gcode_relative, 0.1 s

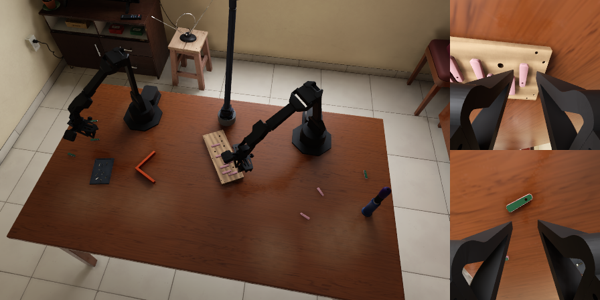R 283 -670 66, -1 0 -100, 18 98 0, 31. L 338 112 53, 15 -22 -96, 84 54 1, 28. Camera 1114 200 1395, -54 -10 -83, -18 98 -1

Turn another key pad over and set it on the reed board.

T1 G91 G1 X-2.5 Y0.3 Z-4.6 A-0.1 B-0.1 C-6.6 S30.5
T2 G91 G1 X-2.6 Y3.3 Z6.2 A0.0 B0.0 C0.0 S27.5
